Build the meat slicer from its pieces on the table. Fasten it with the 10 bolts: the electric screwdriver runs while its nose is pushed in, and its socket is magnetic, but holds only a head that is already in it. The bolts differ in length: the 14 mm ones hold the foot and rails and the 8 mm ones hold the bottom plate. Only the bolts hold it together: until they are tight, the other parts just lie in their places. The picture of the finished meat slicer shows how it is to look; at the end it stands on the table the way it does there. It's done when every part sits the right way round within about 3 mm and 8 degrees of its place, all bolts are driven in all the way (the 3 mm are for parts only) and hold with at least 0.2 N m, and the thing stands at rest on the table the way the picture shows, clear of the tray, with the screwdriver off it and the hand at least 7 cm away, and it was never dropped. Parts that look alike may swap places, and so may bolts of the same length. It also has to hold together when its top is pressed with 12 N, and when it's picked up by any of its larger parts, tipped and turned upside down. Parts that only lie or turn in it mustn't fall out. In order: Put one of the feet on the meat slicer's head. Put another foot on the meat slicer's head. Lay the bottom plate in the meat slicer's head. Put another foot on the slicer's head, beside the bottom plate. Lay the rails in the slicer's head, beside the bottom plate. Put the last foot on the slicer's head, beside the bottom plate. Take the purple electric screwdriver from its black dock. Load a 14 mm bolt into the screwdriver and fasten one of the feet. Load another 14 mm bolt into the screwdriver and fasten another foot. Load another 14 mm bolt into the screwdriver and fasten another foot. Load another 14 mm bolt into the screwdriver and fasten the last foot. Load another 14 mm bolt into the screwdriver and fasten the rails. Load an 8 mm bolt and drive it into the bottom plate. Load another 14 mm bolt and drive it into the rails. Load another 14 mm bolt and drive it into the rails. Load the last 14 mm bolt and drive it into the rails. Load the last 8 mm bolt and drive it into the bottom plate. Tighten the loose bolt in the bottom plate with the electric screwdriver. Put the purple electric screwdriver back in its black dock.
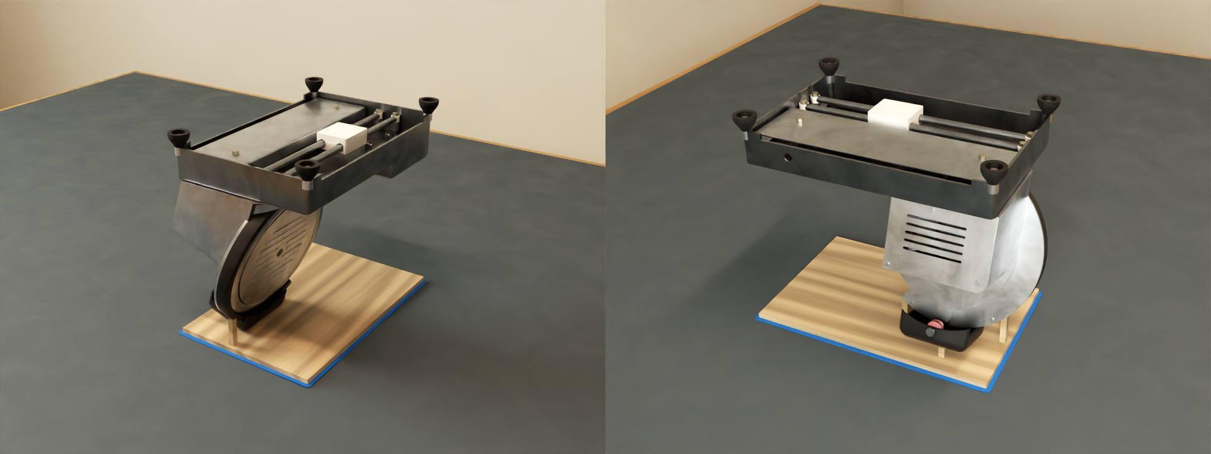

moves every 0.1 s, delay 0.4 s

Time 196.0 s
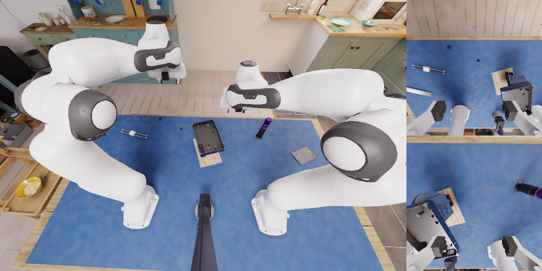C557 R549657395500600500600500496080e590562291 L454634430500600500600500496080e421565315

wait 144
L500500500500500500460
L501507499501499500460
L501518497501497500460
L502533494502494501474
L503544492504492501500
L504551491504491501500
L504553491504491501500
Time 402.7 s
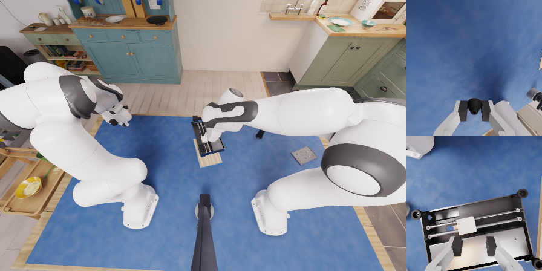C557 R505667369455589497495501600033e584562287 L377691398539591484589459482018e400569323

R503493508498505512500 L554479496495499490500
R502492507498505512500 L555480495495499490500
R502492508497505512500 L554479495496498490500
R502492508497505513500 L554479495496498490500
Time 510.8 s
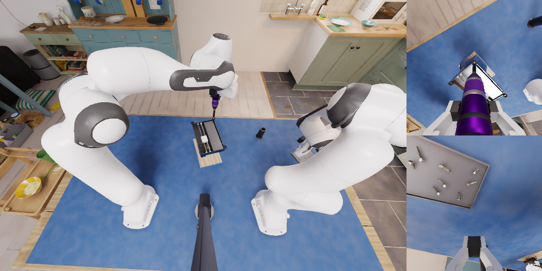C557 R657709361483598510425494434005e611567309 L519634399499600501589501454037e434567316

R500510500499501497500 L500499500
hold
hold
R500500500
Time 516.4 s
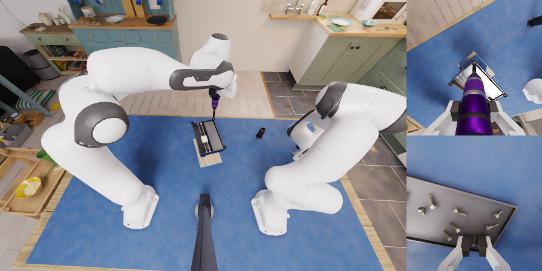C557 R665725359500600501421501439012e618578328 L519635399500600500589500454037e433568316

hold
hold
hold
hold
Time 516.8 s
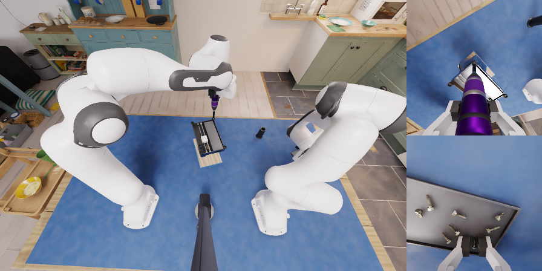C557 R665726359500600501421501439012e619579328 L518636399501600500589499454037e433567315

hold
Re493501505
hold
hold
R501500500499500500500
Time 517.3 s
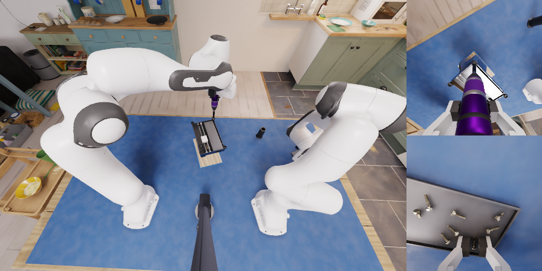C557 R665726359500600501421501439012e619579328 L518635399501600500589499454037e433567315

L500499500
hold
hold
hold
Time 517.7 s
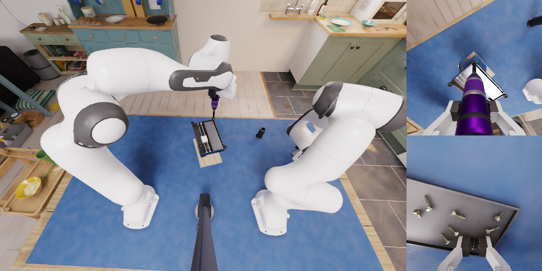C557 R665726359500600501421500439012e617579330 L518635399501600500589499454037e433567315

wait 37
R500500500500500500494
L501500500
L502501499501500501500
L501502499
L501502499
L500501500
L500501500
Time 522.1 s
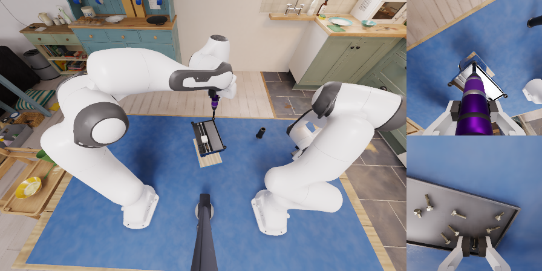C557 R665726359500600500421500438005e617579330 L518636399501600500589499454037e433567316

hold
hold
L500500500
hold
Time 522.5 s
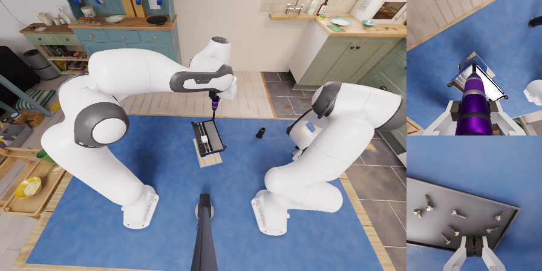C557 R665726359500600500421500438003e617579330 L519637399500600501589500454037e433567316

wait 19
L500501500
L500502500
L500504500
L500505500
hold
hold
L500504500
hold
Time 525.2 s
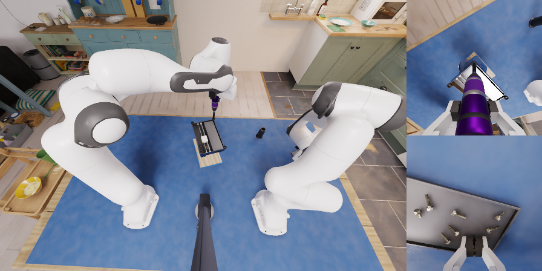C557 R665726359500600500421500438003e617579330 L519637399500600501589501454037e433567316

hold
hold
hold
hold
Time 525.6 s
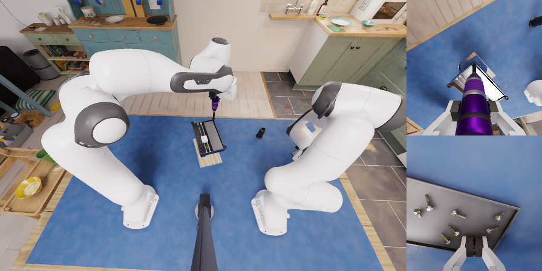C557 R665726359500600500421500438003e617579330 L519638399500600501589501454037e434568316

hold
hold
hold
hold
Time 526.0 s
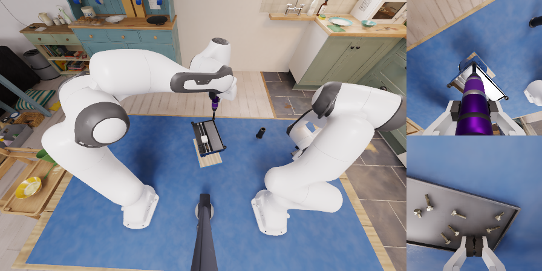C557 R665726359500600500421500438003e617579330 L519638399500600501589501454037e434568316

L500502500
L500499500
L500498500
hold
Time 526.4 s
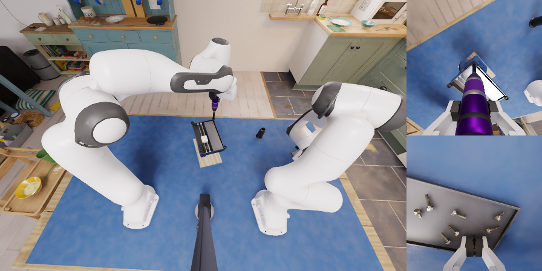C557 R665726359500600500421500438003e617579330 L519638399500600501589501454037e434568316

hold
hold
hold
hold
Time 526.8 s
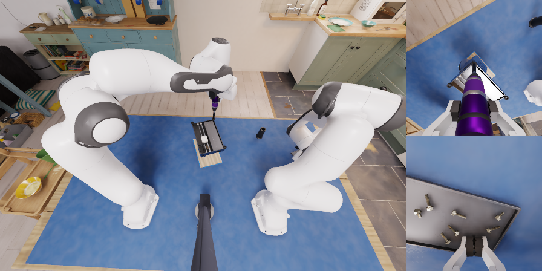C557 R665726359500600500421500438003e617579330 L519637399500600501589501454037e434568316

hold
hold
hold
hold
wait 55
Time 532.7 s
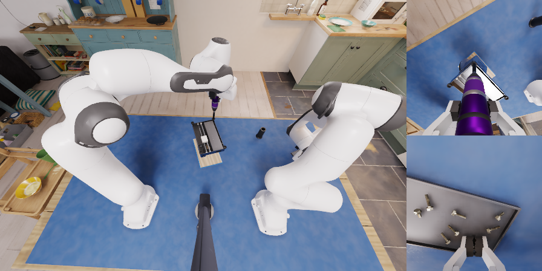C557 R665726359500600500421500438003e617579330 L519637399500600501589501454037e434568316

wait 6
R500499500
R499490500501500502500 L500501500
R496480501502499504500 L500503500
R485470504505497508500 L500504500
R471467506507494512500 L500505500
R461467510510493515500
R455472510510493516500
R451476511510493517500 L499504500
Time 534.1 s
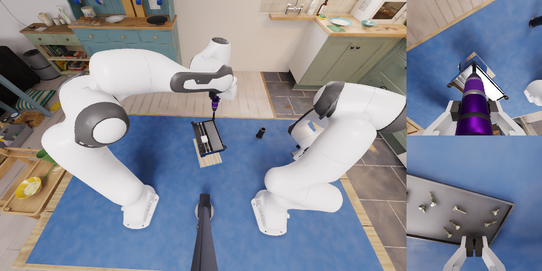C557 R665722359497600502422499438003e616576326 L519637399500600501589501454037e434568316

R450477511510493517500
R449479512510494517500
R449480512510493517500 L500504500
R448481512509493517500
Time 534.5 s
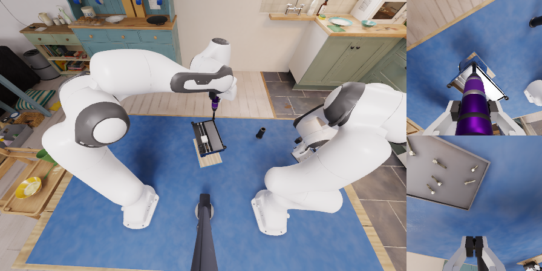C557 R650709362478597513428493431003e610568311 L519638399500600501589501454037e434568316

R448481511510493517500
R448481511510493517500
R448481511510493517500
R448481512510493517500 L500504500
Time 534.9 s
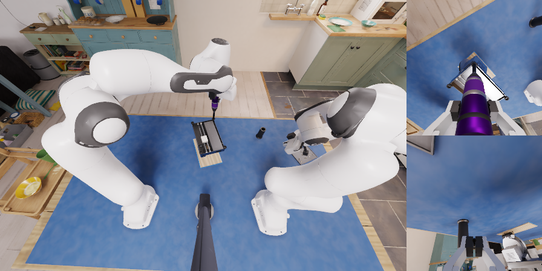C557 R629701367456587522438488423003e604564301 L519638399500600501589500454037e434568316

R448481511510493517500
R449481511510493517500
R449481511510493517500
R449481511510493517500 L500504500
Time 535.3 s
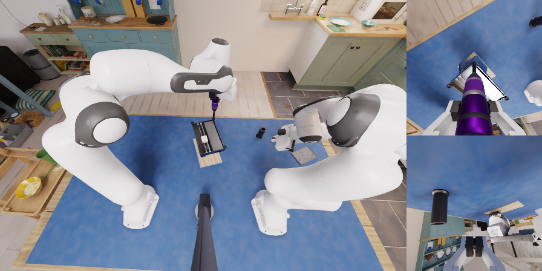C557 R608693372435571528449486415003e601563296 L519638399500600501589501454037e434568316

R449481511510493517500
R449481511510493517500
R449482511510493517500 L499504500
R451483510510494517500
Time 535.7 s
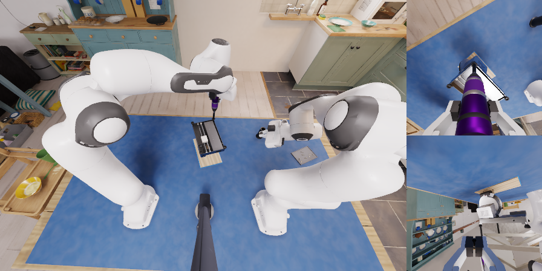C557 R587685376418550529461488409003e599563297 L519638399500600501589501454037e434568316

R455485509509494515500 L500504500
R466488507506496511500 L500504500
R478491504503498507500
R490496502
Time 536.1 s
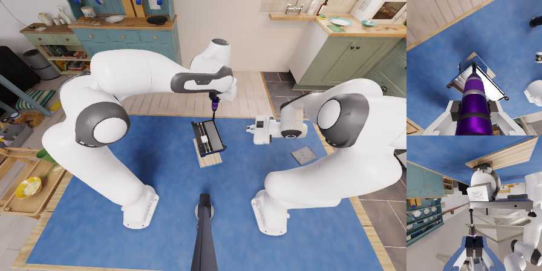C557 R566677381407526525472494404003e598564303 L519638399500600501589501454037e434568316

L500504500
hold
R500500500 L500505500
hold
